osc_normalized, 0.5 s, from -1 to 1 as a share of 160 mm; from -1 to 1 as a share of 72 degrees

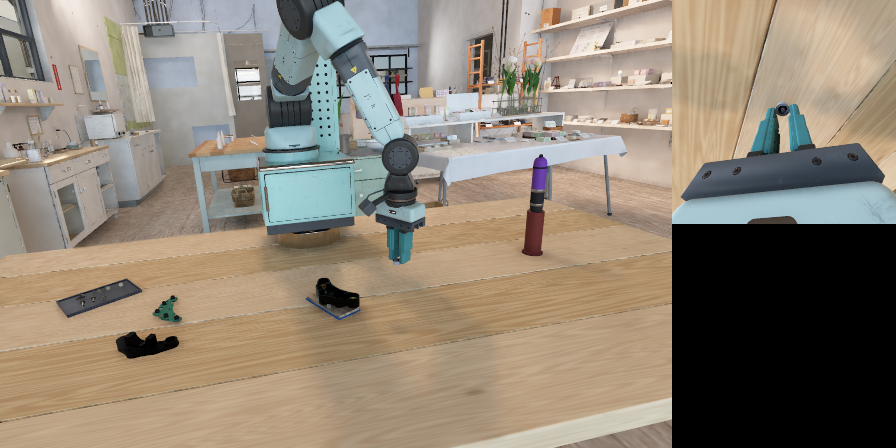R 366 153 60, -8 1 -100, -84 -54 6, 18. Camera 1149 -133 392, -94 18 -29, 20 98 -6

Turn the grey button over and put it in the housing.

[0.228, -0.615, 0.077, -0.007, -0.042, -0.001, 0.67]
